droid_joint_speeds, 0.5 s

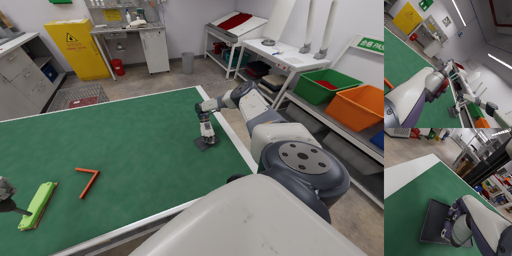R joints 74 48 -122 54 -54 88 17, 426 -443 -1, -8 5 -100, -93 36 9, 6, tips 17 32 105, 18 62 108, 6 44 74, -10 40 66, -21 39 59. L joints -1 50 9 115 127 -51 27, 451 218 370, -17 -98 0, -98 17 0, 0, tips 67 -95 78, 21 -43 85, 5 -39 80, -11 -36 75, -30 -51 80. Torso joints 726. Base. Head -39 48. Camera 111 -48 675, 52 -42 -75, -63 -78 0

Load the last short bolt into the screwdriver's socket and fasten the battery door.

[0.00, 0.00, 0.00, 0.01, 0.00, 0.00, 0.00, 1.00, 0.003, 0.016, -0.006, 0.005, -0.015, -0.006, 0.000, 0.000, -0.006, 0.000, 0.000, -0.006, 0.002, 0.000, -0.005, 0.00, 0.00, 0.00, 0.00, 0.00, 0.00, 0.00, 1.00, 0.000, 0.000, 0.000, 0.000, 0.000, 0.000, 0.000, 0.000, 0.000, 0.000, 0.000, 0.000, 0.000, 0.000, 0.000, 0.000, 0.000, 0.000, 0.000, 0.00, 0.00]
